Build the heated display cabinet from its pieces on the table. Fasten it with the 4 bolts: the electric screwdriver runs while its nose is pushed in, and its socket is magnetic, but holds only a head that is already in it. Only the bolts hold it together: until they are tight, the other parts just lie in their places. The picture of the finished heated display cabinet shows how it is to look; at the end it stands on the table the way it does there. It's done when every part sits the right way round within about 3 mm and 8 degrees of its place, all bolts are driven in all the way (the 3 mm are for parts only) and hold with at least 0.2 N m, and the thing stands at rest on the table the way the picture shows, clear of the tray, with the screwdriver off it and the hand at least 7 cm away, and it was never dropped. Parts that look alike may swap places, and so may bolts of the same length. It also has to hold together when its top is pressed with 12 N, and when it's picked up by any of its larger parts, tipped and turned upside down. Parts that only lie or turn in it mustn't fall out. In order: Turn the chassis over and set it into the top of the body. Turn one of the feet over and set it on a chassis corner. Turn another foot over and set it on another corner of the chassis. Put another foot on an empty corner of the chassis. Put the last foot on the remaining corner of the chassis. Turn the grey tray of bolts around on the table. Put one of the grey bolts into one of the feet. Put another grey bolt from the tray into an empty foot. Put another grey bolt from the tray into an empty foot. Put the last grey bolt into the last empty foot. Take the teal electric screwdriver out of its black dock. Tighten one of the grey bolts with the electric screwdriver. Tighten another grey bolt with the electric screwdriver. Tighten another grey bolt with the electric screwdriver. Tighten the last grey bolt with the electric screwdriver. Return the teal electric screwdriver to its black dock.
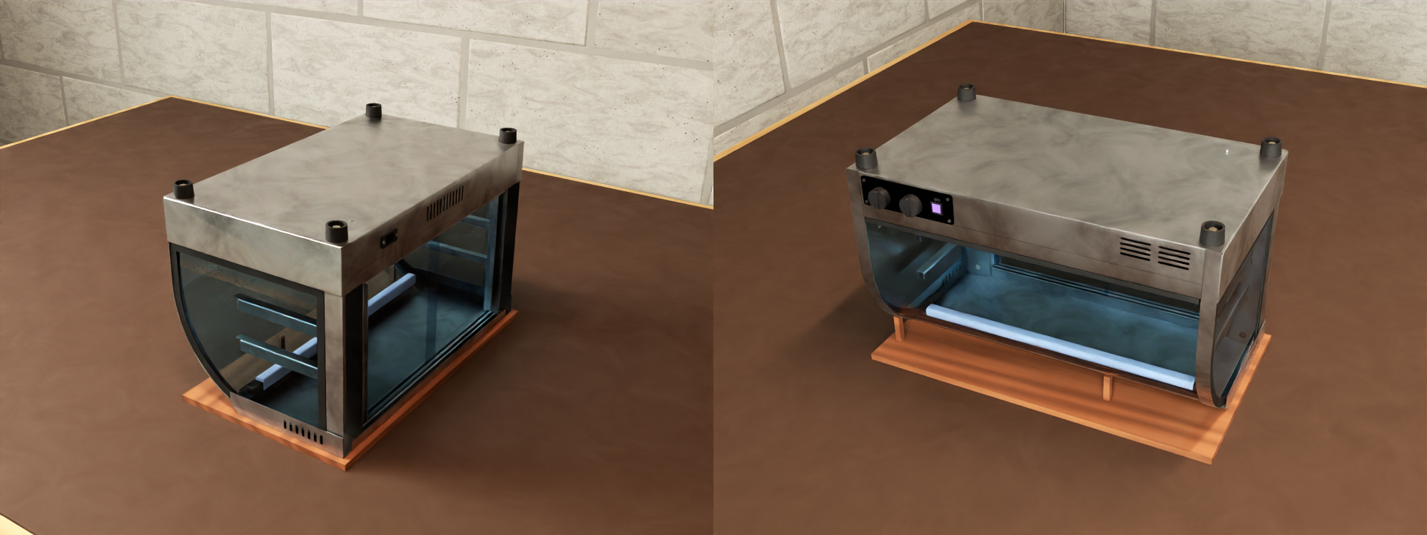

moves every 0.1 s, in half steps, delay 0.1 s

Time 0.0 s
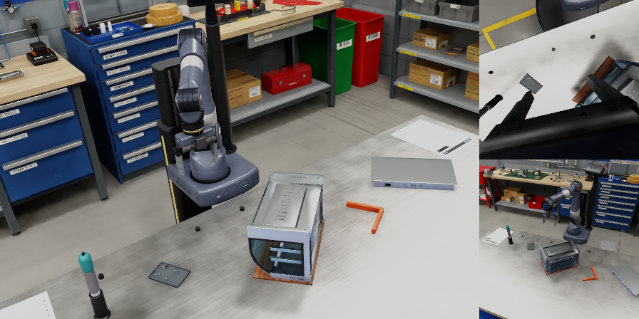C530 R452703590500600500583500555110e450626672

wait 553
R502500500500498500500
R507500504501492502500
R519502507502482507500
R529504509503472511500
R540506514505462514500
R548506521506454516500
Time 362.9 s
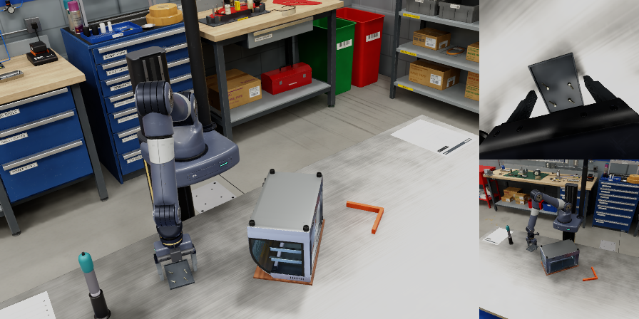C530 R429772547500600500595500530096e430633572

R505464530510520494490
R506464543515530489500
R511468554519540484493
R516474560521544483500
R521480557523546483492
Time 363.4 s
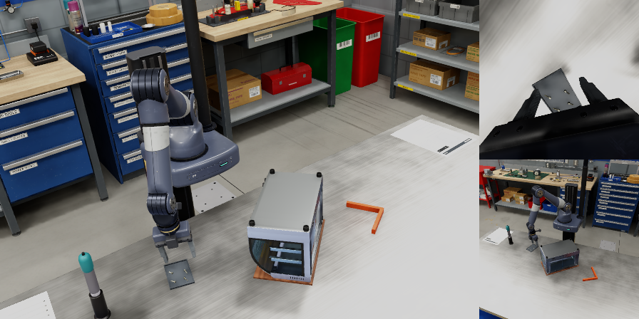C530 R432764557511599511599489503079e428626577

R526486552523548481500
R529488549522552479493
R530492543522550479500
R532494535522550479492
R534496527522550479500
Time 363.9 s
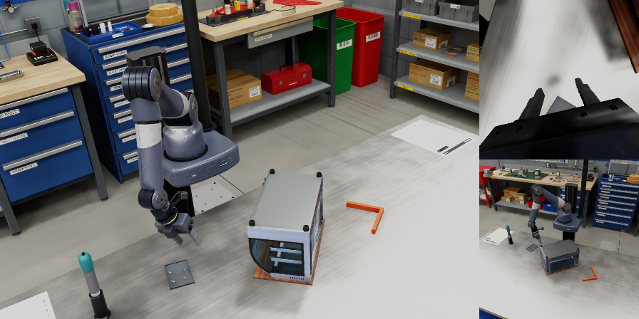C530 R439760570536591520586476456059e422624579

R534496521520550480494
R530498512515546481500
R523498506513542483496
R518498501512536485500
R516498500512532486496
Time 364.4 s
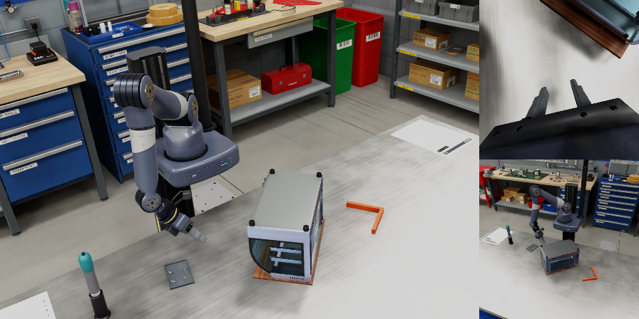C530 R447760574559580512554473420046e416628577

R513498497509528488500
R512498495507526487496
R508500492507526489500
R506500491507526489496
R506498491507528489500
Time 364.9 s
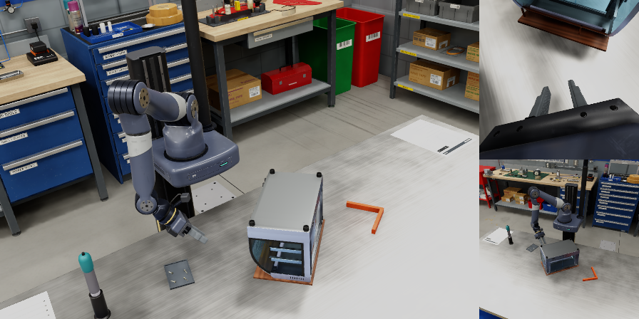C530 R451760572569572502528475407034e412632576

R505498489507528489496
R504498485507530489500
R501500482507536487497
R496500476508542485500
R491500471506546483500
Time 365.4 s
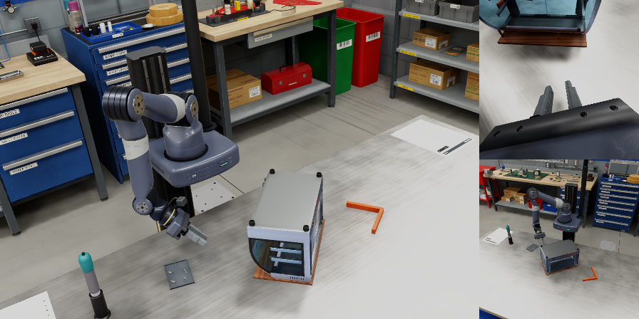C530 R451760568575565485497481402027e407636575

R484500467506550483500
R474500464508554484500
R464500464506554483500
R458502464506556485500
R450504469505556487500
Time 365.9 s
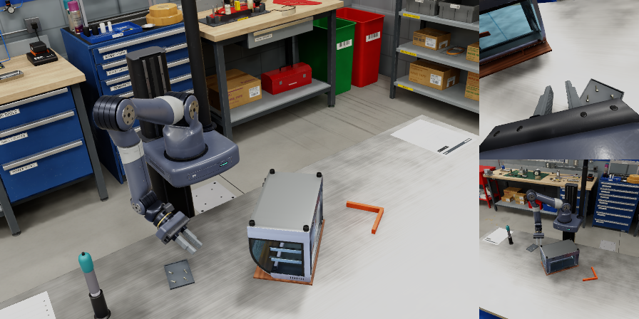C530 R444760558569555453449491415027e400643575

R449504474503552488500
R454502480502542492500
R463504484501532494500
R480512489501520496500
R496520491500510498500
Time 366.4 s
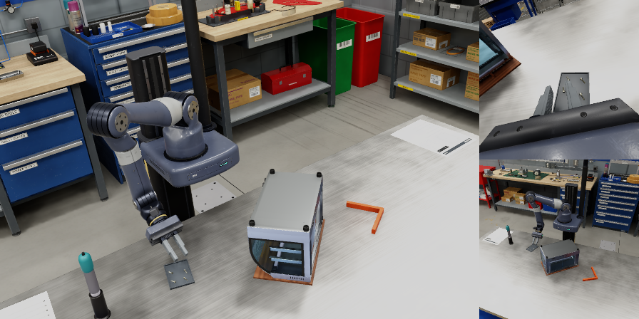C530 R432761552550552431419500441027e394648575

R506522493500504500500
R508522494
R505514497
hold
hold
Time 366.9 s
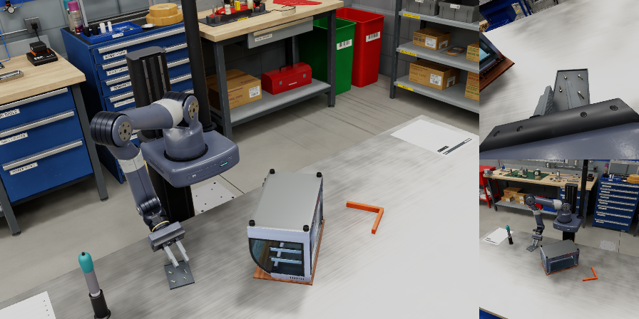C530 R433766550549551429418500443027e396654572

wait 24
R502500499500500500491
R505504495500496500500
R508510494500494500488
R508512494500494500500
R508512494500496500500
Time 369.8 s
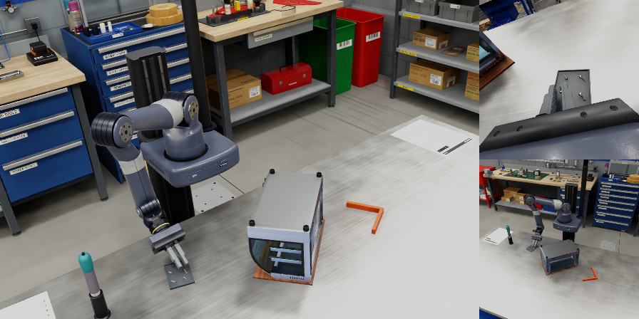C530 R434768549551552431419500441012e396655572

R503508495
R501506496
R499502498
R497500497
R497498497
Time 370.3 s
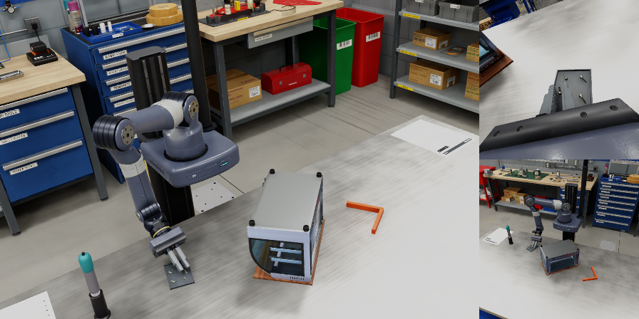C530 R435769548551552431420500440012e397657571

R496496499500498500507
R496488501500496500500
R493484504500492500510
R494484509500488500500
R494488509500490500500
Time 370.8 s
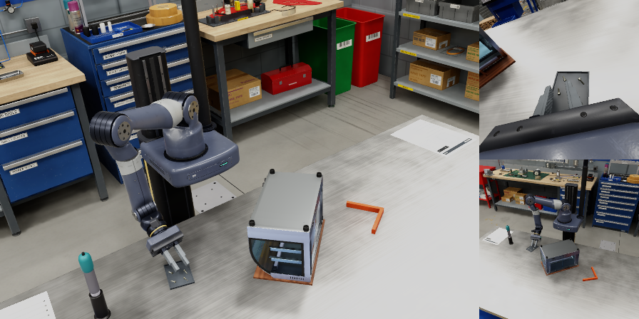C530 R433767548554552434423500436027e395654573

R497492505500494500500
hold
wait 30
R500500502500500500493
R502504500500504500500
R504510499500510500486
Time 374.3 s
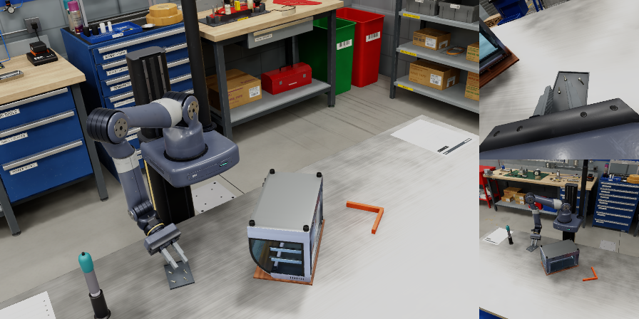C530 R433766549557552436425500434027e393652574

R507514498500514500500
R507516498498514500500
R508516500500510500500
R506514500
R504508501500502502500
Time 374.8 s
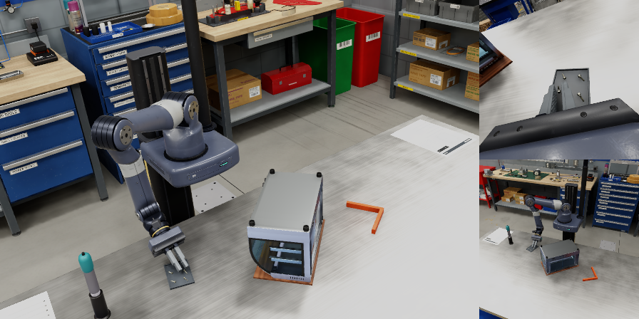C530 R434770548550551430419500442013e397657571

R502502500500502502503
R501502502500500500500
R501502502500500500485
hold
hold
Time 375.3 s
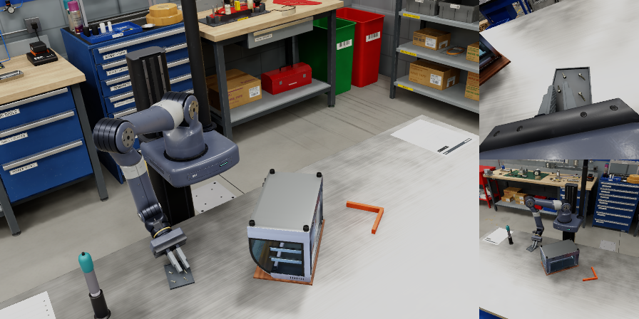C530 R435770548549551429418500443011e397658571

hold
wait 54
R500498500
R500488500
R503474503498494501500
R513462507495486503500
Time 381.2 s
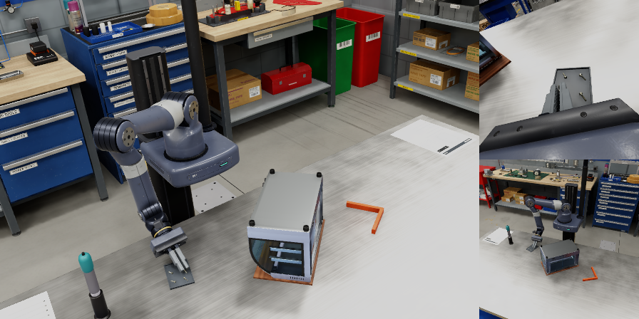C530 R435770548549551430418500443006e398657571

R524460512490476506500
R539460518483464510500
R546460522479454511500
R549460525476448512500
R552460530474446512500
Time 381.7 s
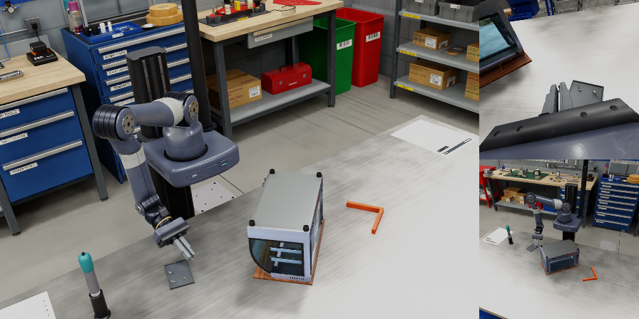C530 R442759552563548439436486424006e399648573

R552460530474448512500
R552458530472448511500
R552458530473446510500
R550460529473448510500
R550460529471448509500
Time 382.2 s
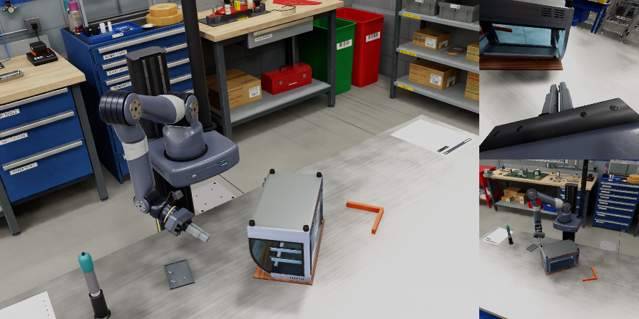C530 R457748559582544464482460410006e406638575

R548460529471448507500
R546460528469448507500
R546460530469448507500
R546458530470448505500
R544460530470448503500
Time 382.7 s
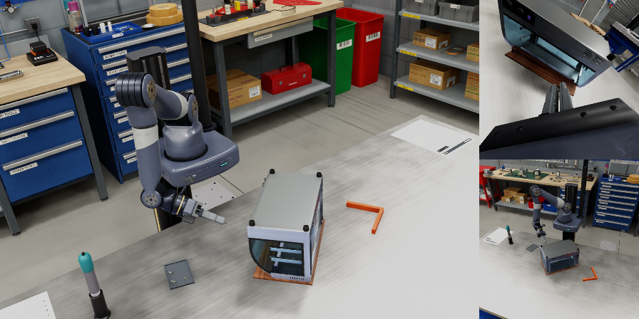C530 R470738567589546494528437427006e419627578

R544460530470448503500
R544460530470448503500
R542462529471448501500
R542462529469448500500
R542462529469448500500
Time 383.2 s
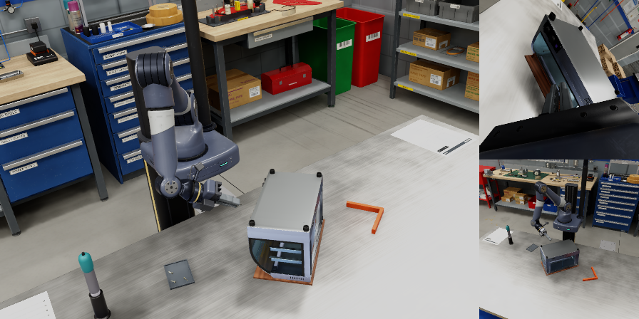C530 R482727575583551523556423469006e433616585

R540462529469448498500
R540464529472448497500
R541466527472448497500
R539468524470448496500
R539474524470448496500
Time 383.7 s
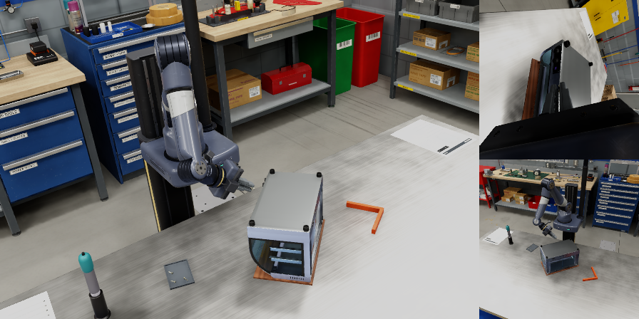C530 R493717582566560545558421520006e446607595

R539480524472448495500
R540486523472448495500
R540492523472450495500
R540496523473448493500
R538498522473448493500
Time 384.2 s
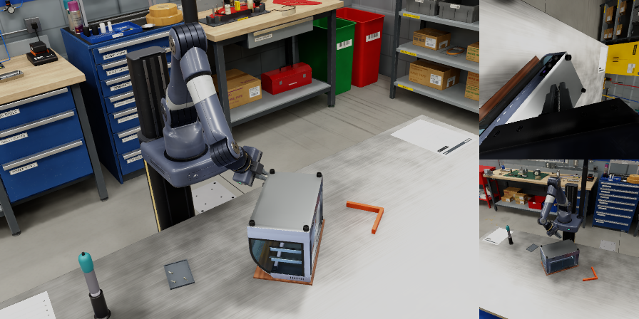C530 R505713589542573554530433568006e458604605

R538498520473448493500
R538498520473448493500
R538498520475446494500
R540500521475446494500
R541500519475446494500
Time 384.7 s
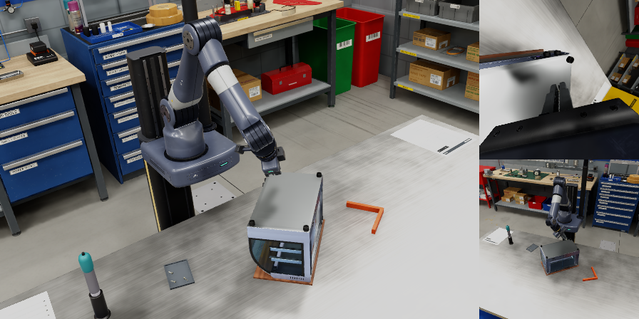C530 R515713593521584551491450586006e466603610

R541498517473448493500
R541498517473448493500
R541498517475446494500
R543498517475446494500
R543498517475446494500
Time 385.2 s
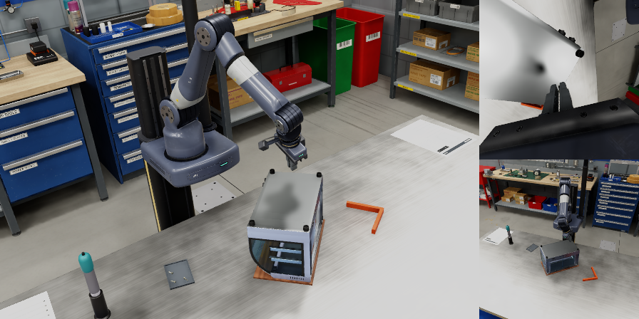C530 R527713598504594535446473579006e474603618

R544496515475446494500
R544496513475446494500
R544496513475448494500
R544496515475448494500
R538498514477454494500
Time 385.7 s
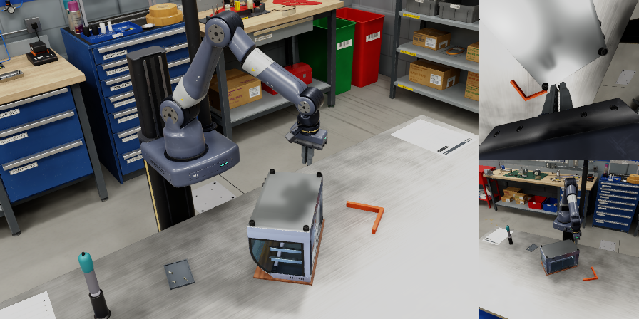C530 R540712601497599512412492546006e481604627

R533500508481464495500
R522504502486474497500
R509510496493484496500
R502516492497492497500
R497520487
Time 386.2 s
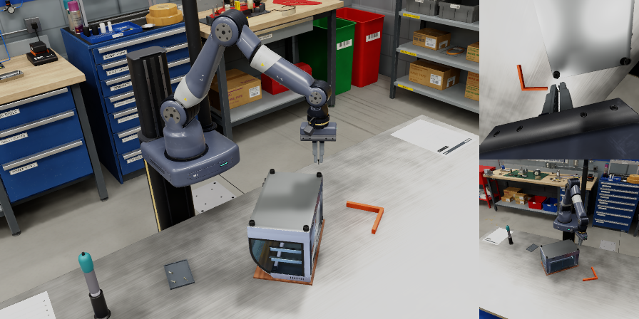C530 R548713603499600496402500518006e484605631

R497518489
hold
hold
R498498500
hold
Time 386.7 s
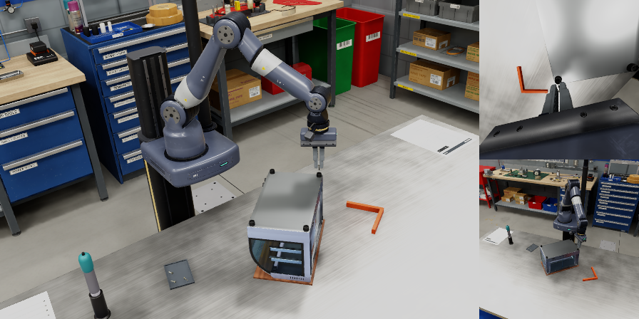C530 R548717601499600495401500516006e486606630

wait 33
R497502497
R495508495
R493510494
R495508495
R497504497
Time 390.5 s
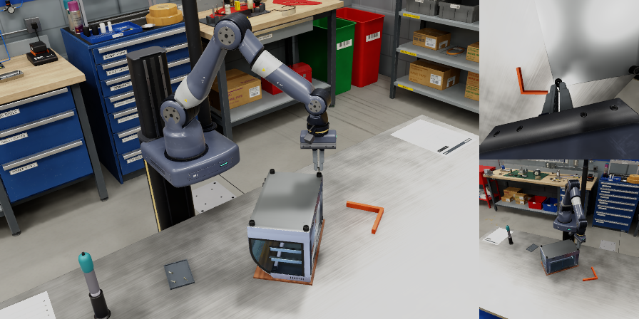C530 R547719600500600495401500517006e486607629

hold
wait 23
R497500497
R497502495
R497502495
R499502498
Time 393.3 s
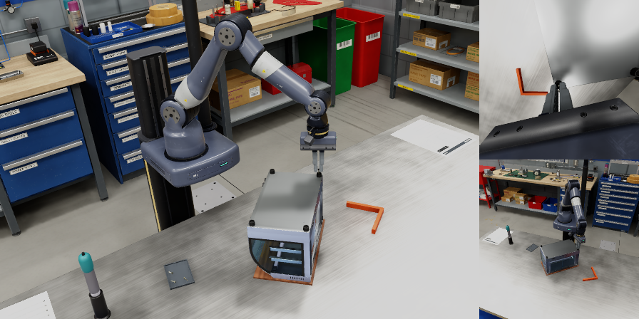C530 R547719599499600495401500517006e487607629

R498502500
R498502501
R498502501
R498502501502500500500
R497502503508500500500
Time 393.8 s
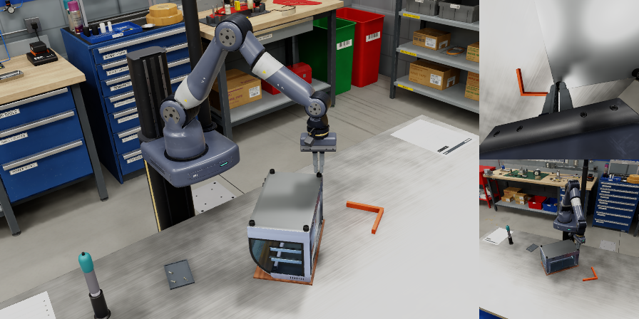C530 R547720599500600495401500517006e487608628

R497504503515500498500
R498502500519500497500
R499500498524500496500
R497500497526500494500
R497502497526500494500
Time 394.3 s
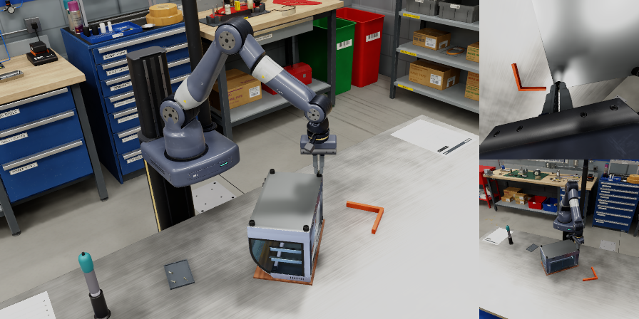C530 R547721599501600510401500516006e487609624

R497502497522500495500
R497500497513500497500
R496498499506500500500
hold
R496498499
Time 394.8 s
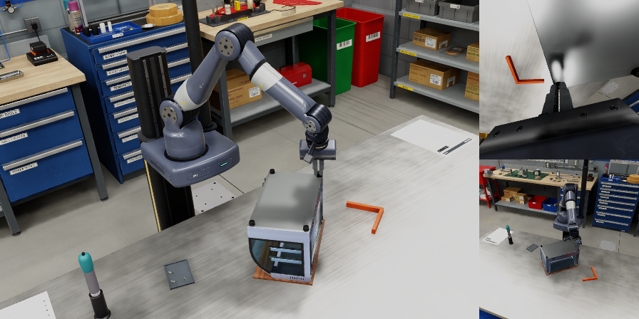C530 R547721599504597526401500516006e487612619

hold
hold
hold
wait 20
R498500500500500500518
hold
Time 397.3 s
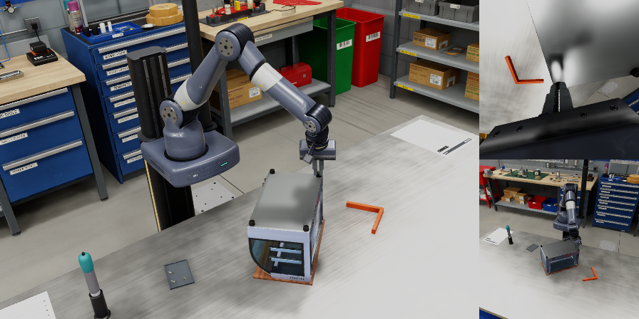C530 R547721599504597526401500516006e487612619

hold
hold
hold
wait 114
R496494501
R496484501
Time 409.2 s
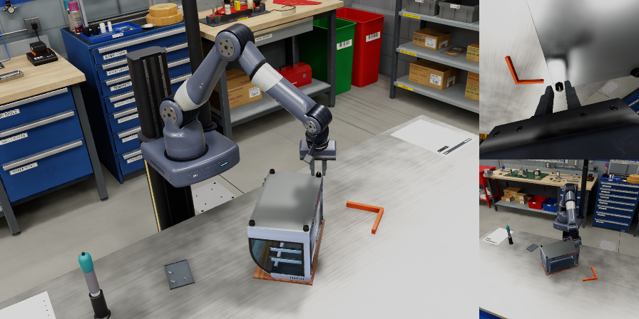C530 R547721598504597526401500516024e488612618

R494476499502504500500
R486476497506514501500
R477480494510524502500
R468486490514534503500
R460492486517542506500
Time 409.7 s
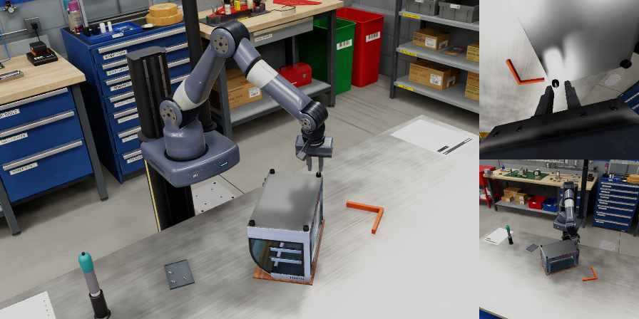C530 R544716598506595530404497529024e484610618

R454492484519548507500
R451492483521552507500
R449492483522554510500
R449492481522554510500
R451490481523554508500
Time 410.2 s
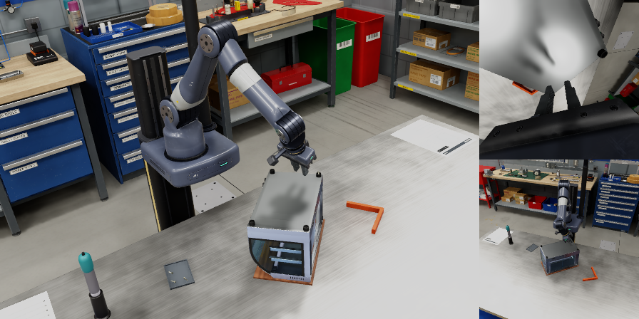C530 R531715593517589542429482568024e476607613

R451490481525554508500
R454490480524554510500
R454490478524552510504
R452492479525552508500
R454494480525552508500
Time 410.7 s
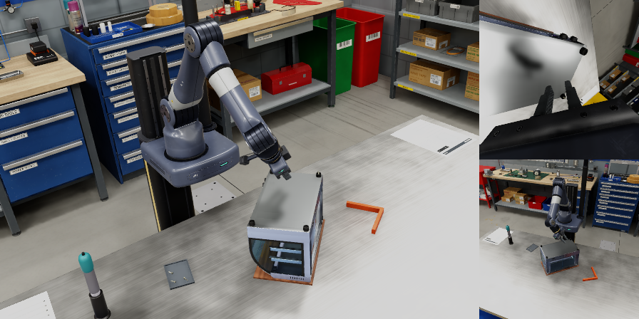C530 R519712588534581549472459587028e466605608

R454496480527552509497
R452498479527552509500
R454498478527552507500
R454498478527552507500
R454500478527550507500
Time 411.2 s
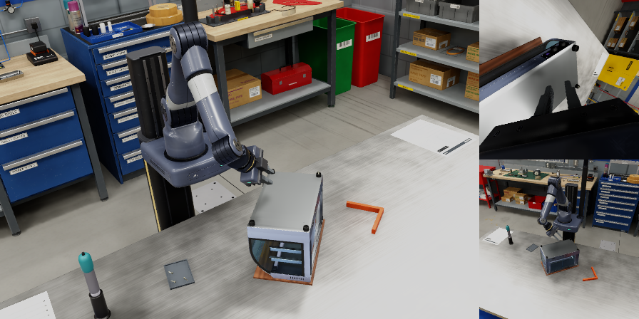C530 R506712582552571546517438576025e455604603

R454502478529552507500
R455506476530552506500
R455514476530550506504
R455522476530550504500
R455530476530550504500
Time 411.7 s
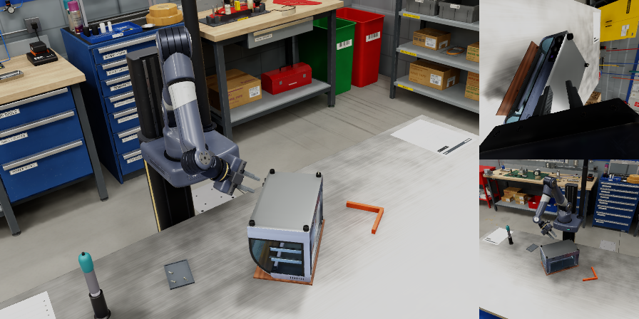C530 R494714575569563535550423540029e445604599

R453534475532550504500
R453536475532550502500
R453536475531550500500
R453536474531548500503
R453536474533548500500
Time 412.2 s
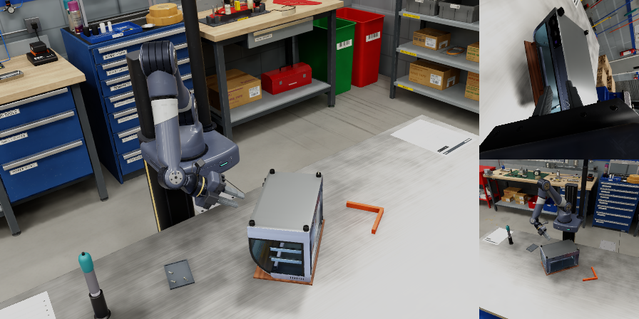C530 R482723568581556517558419489029e435611590

R453536475533550498495
R451536475532550498500
R449538473532550496500
R449536473533548494500
R451536473533548494500
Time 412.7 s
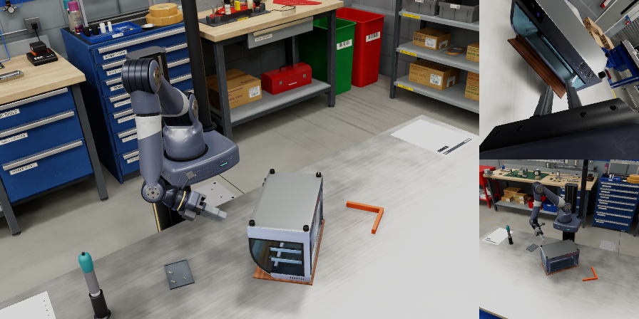C530 R468734561586551495539429441027e422620582

R451536473533548494500
R451538473533550492500
R451538473534550490500
R451536473532548490500
R451536473530548489500
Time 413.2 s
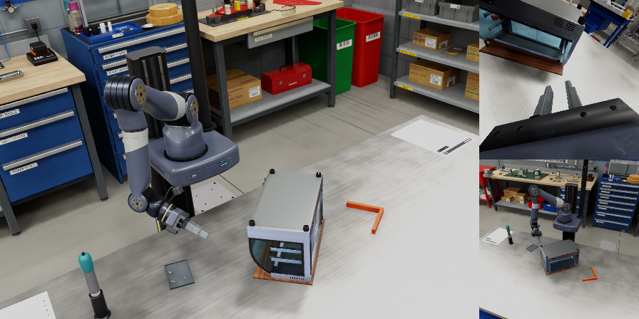C530 R454745553582549469494454412027e408632577

R449536473530550487500
R449536474531548485500
R447538474531548485500
R447538474529550485500
R451534475527546484500
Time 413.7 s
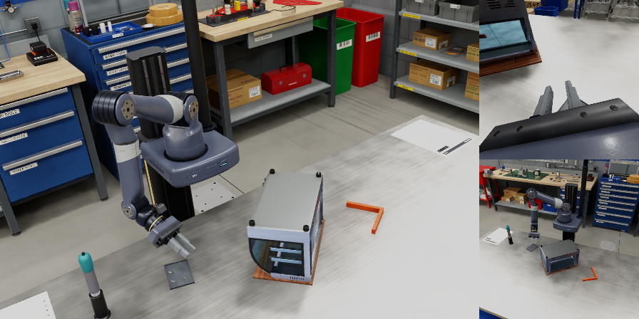C530 R441754546571549450453480414027e400639576

R460530479522540487500
R471528484517530490500
R486528490510518494500
R498528493505510497500
R507526496
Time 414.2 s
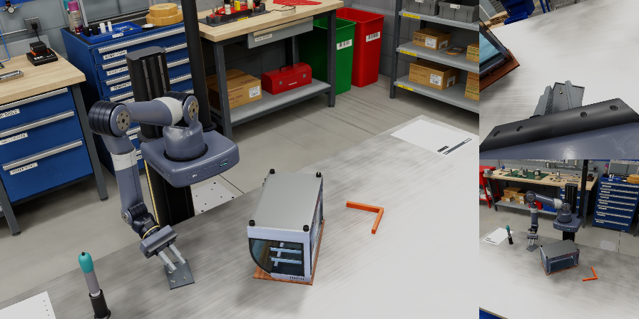C530 R433762542561551439430499429027e395647575

R509520496
hold
R502502500
hold
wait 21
R500498502500500500493
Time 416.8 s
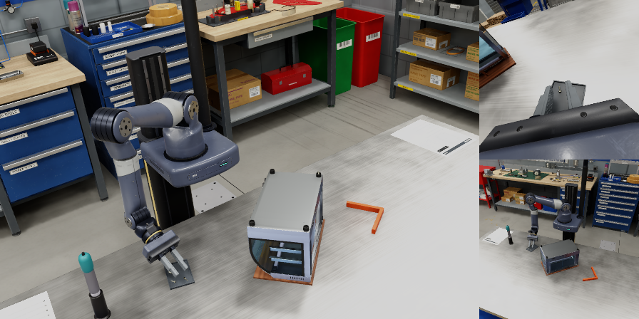C530 R434766541560552439429500430027e397651573

R502502500
R504510499500502500492
R507516498
R509516498500502500500
R507514498
